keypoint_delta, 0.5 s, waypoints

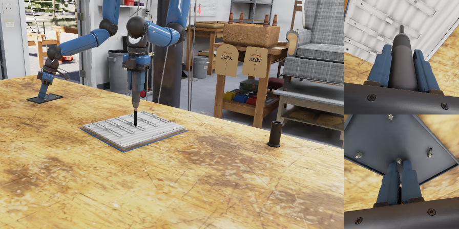R -634 465 1587, -32 94 -13, 38 1 -92, 9. L -123 306 1217, -1 100 0, 90 1 -44, 31. Base. Camera 1244, 2 32 95, 100 -5 0

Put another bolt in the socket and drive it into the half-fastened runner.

R499500501501502503504501494 L500500500472500514528501486 B500500500
